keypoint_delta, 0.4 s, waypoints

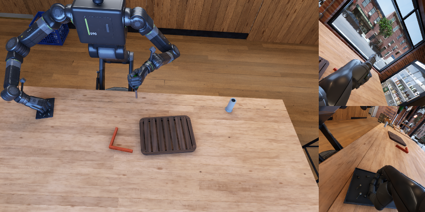R -641 1125 816, 1 98 20, 100 0 -6, 0, tips 18 40 103, 19 54 105, 7 43 67, -9 40 60, -21 40 54. L -139 808 796, -97 0 -23, -23 0 97, 0, tips 66 -94 79, 22 -43 78, 5 -41 77, -12 -39 75, -29 -50 79. Base. Camera 1881, 4 79 61, 100 -6 0

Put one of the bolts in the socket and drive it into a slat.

R499491501500500500500500500t500503500i500497500m500501497r499501498l500501498 L499499500501502499501502499t498499500i500499495m500499495r500499497l500501499 B500500500
